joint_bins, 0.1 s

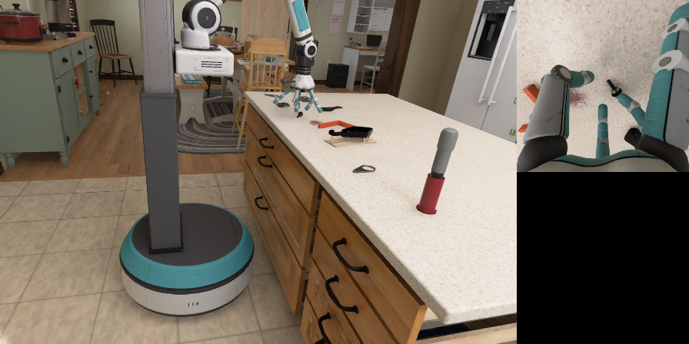R joints -13 39 115 0 26 -33, 513 103 813, 0 0 -100, 69 72 0, 54, tips 0 -35 147, 111 -36 130, 20 28 146, -21 28 147, -111 -36 130. Torso joints 695. Base. Camera -51 -1357 1184, 23 88 -41, 97 -23 6

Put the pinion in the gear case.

128 129 128 128 127 128 88 128 128 128 128 128 128 128 128 128 128 128 128 128 128 128 128 128 128 128
